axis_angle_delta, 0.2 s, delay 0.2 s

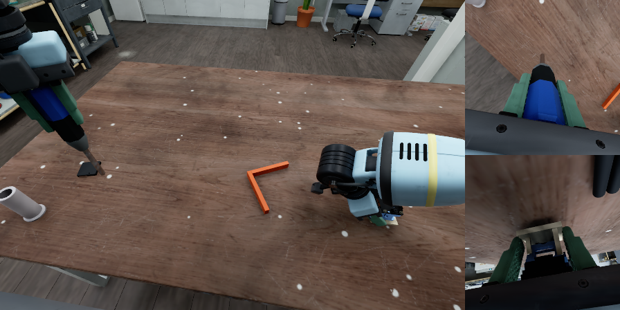R 499 -309 788, 0 -70 -71, 100 0 0, 52. L 441 330 1047, 0 0 -100, 58 -81 0, 33. Base. Head 8 48. Camera 206 11 1266, 66 9 -74, 14 -99 0

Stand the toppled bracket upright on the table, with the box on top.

right position: 0.0 0.0 -0.2; rotation: -0.99 -0.13 0.01 0.4; gripper: 4.2
left position: 0.0 0.0 0.1; gripper: 0.0
base: 0.0 0.0 0.0
